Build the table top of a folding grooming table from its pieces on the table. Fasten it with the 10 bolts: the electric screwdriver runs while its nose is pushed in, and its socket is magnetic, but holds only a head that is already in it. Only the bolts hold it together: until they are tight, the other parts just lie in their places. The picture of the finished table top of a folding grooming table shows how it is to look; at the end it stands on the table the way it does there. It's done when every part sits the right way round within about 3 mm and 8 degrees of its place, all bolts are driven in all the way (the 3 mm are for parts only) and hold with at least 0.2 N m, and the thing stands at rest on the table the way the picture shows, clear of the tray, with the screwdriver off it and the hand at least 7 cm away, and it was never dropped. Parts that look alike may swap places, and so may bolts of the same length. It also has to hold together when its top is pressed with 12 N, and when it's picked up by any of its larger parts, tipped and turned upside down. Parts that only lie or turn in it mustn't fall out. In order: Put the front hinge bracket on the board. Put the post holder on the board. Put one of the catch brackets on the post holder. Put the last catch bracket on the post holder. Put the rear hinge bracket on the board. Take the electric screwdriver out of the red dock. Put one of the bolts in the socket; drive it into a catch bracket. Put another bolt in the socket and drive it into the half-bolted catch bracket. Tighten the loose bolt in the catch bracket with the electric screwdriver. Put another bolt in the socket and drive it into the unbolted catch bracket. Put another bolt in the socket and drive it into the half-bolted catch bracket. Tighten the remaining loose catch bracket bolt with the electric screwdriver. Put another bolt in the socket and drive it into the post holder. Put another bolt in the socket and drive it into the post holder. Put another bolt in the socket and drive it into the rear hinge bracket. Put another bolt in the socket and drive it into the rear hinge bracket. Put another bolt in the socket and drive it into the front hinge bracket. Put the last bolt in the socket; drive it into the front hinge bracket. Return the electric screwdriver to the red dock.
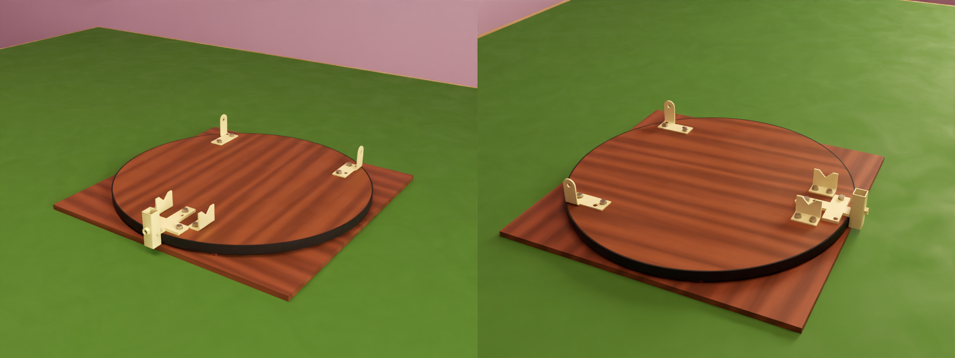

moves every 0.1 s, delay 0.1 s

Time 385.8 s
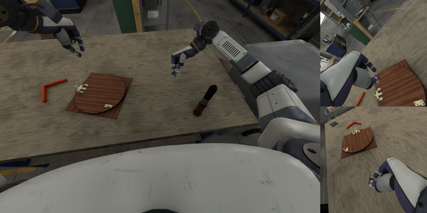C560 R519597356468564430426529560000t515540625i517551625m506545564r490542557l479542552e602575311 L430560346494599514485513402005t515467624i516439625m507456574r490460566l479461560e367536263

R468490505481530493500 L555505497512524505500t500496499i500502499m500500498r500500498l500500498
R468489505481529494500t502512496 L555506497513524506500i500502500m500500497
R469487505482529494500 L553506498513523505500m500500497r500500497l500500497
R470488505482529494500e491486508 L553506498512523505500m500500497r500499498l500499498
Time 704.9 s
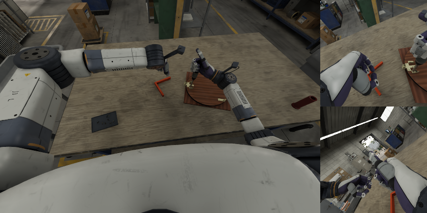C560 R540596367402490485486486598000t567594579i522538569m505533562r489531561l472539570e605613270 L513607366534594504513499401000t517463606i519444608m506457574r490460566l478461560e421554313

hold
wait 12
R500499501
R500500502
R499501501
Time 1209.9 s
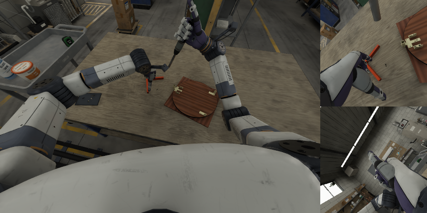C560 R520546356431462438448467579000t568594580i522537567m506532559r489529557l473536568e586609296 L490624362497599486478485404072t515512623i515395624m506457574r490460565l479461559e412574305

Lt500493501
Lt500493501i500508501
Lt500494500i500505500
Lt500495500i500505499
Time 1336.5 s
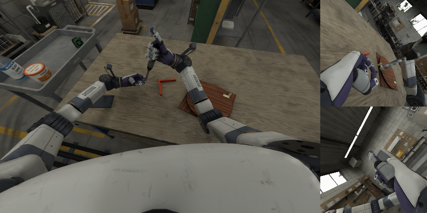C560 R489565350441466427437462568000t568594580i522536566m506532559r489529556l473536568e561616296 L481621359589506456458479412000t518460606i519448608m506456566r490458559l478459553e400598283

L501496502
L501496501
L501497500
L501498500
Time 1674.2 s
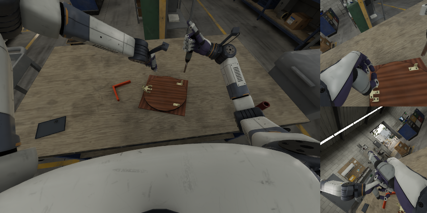C560 R527568371409490460462483591000t568594580i522535564m505532559r489529555l473535567e596606292 L497607373526596503507502400000t518462606i519443608m506457574r490460566l479461559e430514307

L490502501500507508500e488510501
L488503501500508510500e487512501
L486502501500508511500e486512501
L484503500499509512500e485514501
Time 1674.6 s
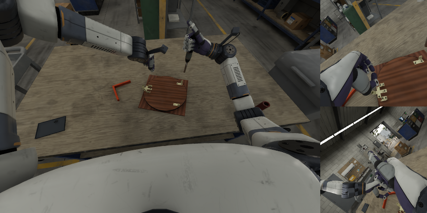C560 R527568371409490460462483591000t568594580i522535564m505532559r489529555l473535567e596606292 L492607374515599502497503400000t518462606i519443608m506457574r490460566l479461559e425517308

L482503500498510512500e484515500
L480504499497511513500e483516500
L478504498496512513500e483516499
L475504497495513514500e482517498
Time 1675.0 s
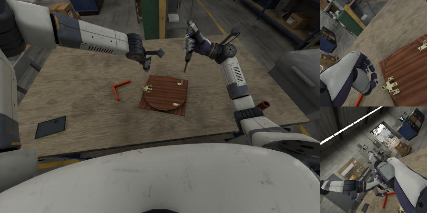C560 R527568371409490460462483591000t568594580i522535564m505532559r489529555l473535567e596606292 L485609374500600499485499401000t518462606i518443608m506457574r490460566l479461559e418523308

R500500499 L473504495494514514500e481518497
L471503495493515514500e481518496
L468504494492517514500e481519495
L466505492491518513500e480520494
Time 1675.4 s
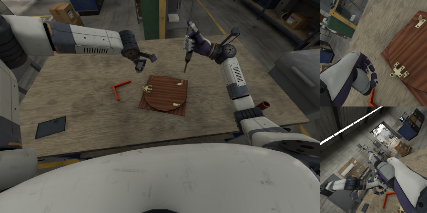C560 R527568370409490460462483591000t568594580i522535564m505532559r489529555l473535567e596606292 L473611372477597493465485407000t518462606i518443608m506457574r490460566l479461559e411531307

L465504490490519512500e480519493
L464503489489520511500e481519492
Re501498500 L463504488488521511500e481520491
L462503487487522510500e481520490
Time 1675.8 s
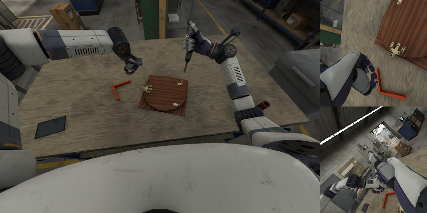C560 R527568370409490460462483591000t568594580i522535564m505532559r489529555l473535567e597606292 L458611368458590489446466423000t518462606i518443608m506457574r490460566l479461559e402538304

L461503486486523508500e482518489
Re500500500 L461504485486525506500e482519488
L461502485486525503500e482518487
L461501484486525502500e482516486
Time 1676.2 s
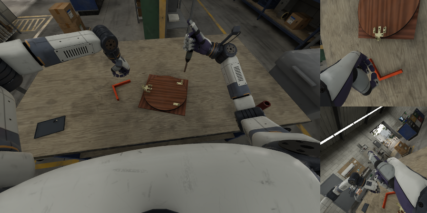C560 R527567370409490460462483591000t568594580i522535564m505532559r489529555l473535567e597606292 L441612363445583489431447451000t518462606i518443608m506457574r490460566l479461559e395546300

Re500499500 L462503482487526500500e483517485
L464501483488526499500e484515484
L465501483488526497500e485512484
L466503481488525496500e486513485
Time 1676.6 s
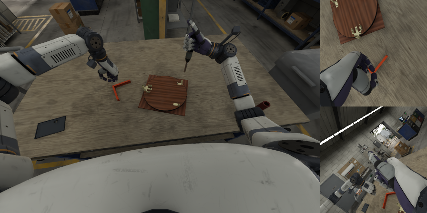C560 R527568370409490460462483591000t568594580i522535564m505532559r489529555l473535567e597606292 L426614356441581495420441489000t518462606i518443608m506457574r490460566l479461559e387554293

L467501482489525494500e486513484
L469500483491524492500
L470500482492524491500e488509483
L473500482493522491500
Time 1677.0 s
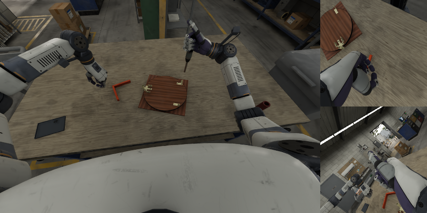C560 R527568370409490460462483591000t568594580i522535564m505532559r489529555l473535567e597606292 L412614349448586503418450527000t518462606i518443608m506457574r490460566l479461559e381557286

L475500482493521491500e490509485
L477500484494520491500
L478499484495519490500e492508486
L480498485496517490500
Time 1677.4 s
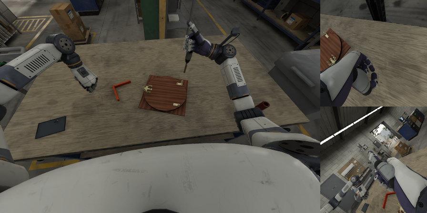C560 R527568370409490460462483591000t568594580i522535564m505532559r489529555l473535567e597606292 L403614342462592508425464555000t518462606i518443608m506457574r490460566l479461559e377561281

L483499485497516490500
L485498486498515491500e493505489
L487498488498513492500
L489498489498511493500
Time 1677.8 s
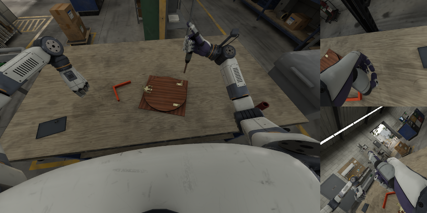C560 R527569370409490460462483591000t568594580i522535564m505532559r489529555l473535567e597606292 L396615337478597512436477573000t518462606i518443608m506457574r490460566l479461559e373563275

L490497491499509493500
L492498492499507494500
L494499494499506496500e499504496
L496499496499504497500
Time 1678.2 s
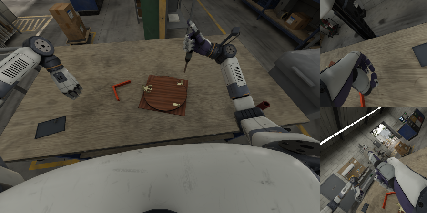C560 R527568370409490460462483591000t568594580i522535564m505532559r489529555l473535567e597606292 L392613333489599512444484582000t518462606i518443608m506457574r490460566l479461559e371563272

L497500497500502498500
L498499498500501499500
hold
hold
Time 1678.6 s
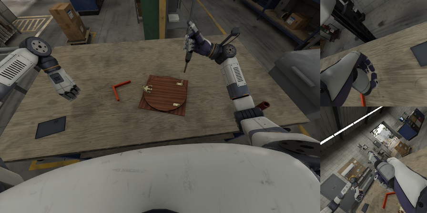C560 R527568370409490460462483591000t568594580i522535564m505532559r489529555l473535567e597606292 L391613331493599512447486584000t518462606i518443608m506457574r490460566l479461559e371564271

hold
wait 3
B500502500
B500510500
B500523500
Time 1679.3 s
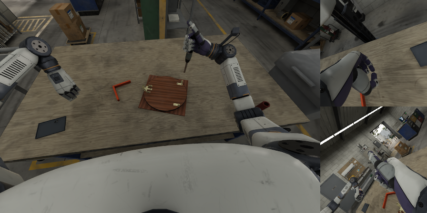C560 R526568370409490460462483591000t568594580i522535564m505532559r489529555l473535567e597606292 L390613331493599512448486584000t518462606i518443608m506457574r490460566l479461559e371564271

B500537500
B500548500
B500557499
B500561499
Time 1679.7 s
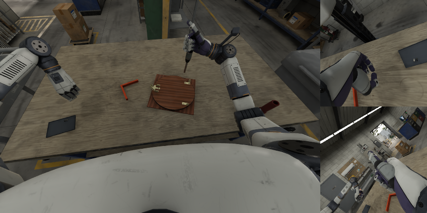C560 R527568370409490460462483591000t568594580i522535564m505532559r489529555l473535567e600606293 L391613331493599512448486584000t518462606i518443608m506457574r490460566l479461559e374564271

B500560499
B500555500
L501500500 B500548500
B500537500
